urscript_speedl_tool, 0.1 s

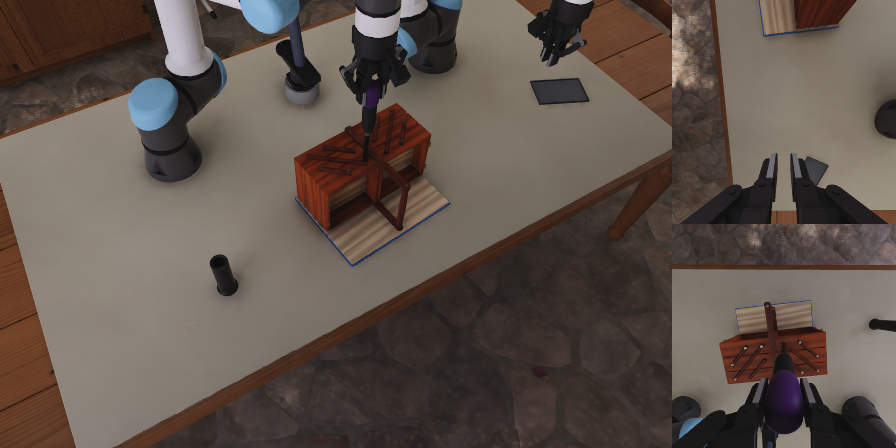R 69 729 789, 0 100 0, -87 0 -50, 34. L 480 796 980, 0 100 1, -49 0 87, 14. Camera 1119, 0 83 55, 100 0 0

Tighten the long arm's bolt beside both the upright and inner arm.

speedl(in_tool([-0.001, 0.001, 0.016, 0.00, 0.00, 0.00]), a=5) # right
rq_move(182) # right
speedl(in_tool([0.000, 0.000, 0.000, 0.00, 0.00, 0.00]), a=5) # left
rq_move(213) # left
